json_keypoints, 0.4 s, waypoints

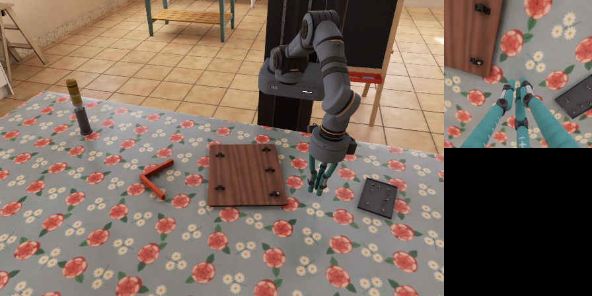R 608 194 50, 1 -5 -100, -98 22 -2, 14. Base. Camera 1396 161 766, -76 -25 -60, -31 95 -1
{"arm": {"points": [607.1, 200.3, 170.2, 625.2, 190.6, 50.7, 591.6, 198.0, 50.0]}, "base": [0.0, 0.0, 0.000]}

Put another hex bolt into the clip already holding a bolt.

{"arm": {"points": [598.8, 252.7, 167.5, 612.2, 236.5, 48.1, 587.9, 260.9, 47.0]}, "base": [0.0, 0.1, 0.000]}
